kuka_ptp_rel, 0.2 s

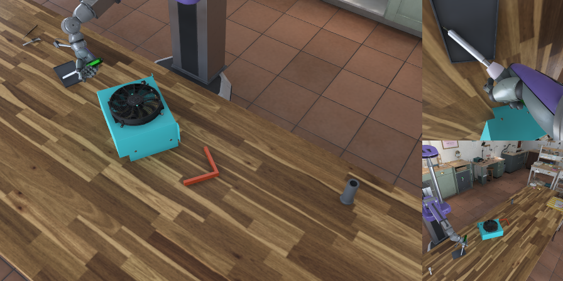R joints 6 74 93 36 -68 139, 682 63 51, 70 59 -41, -57 9 -82, 0, tips 35 64 102, 19 32 74, 5 29 74, -8 26 68, -19 28 64. Torso joints 650. Base. Camera 1497 1298 1344, -52 -37 -77, -59 81 0

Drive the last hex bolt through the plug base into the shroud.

PTP_REL {A1 -0.50, A2 0.10, A3 2.5, A4 -0.64, A5 2.12, A6 3.96}
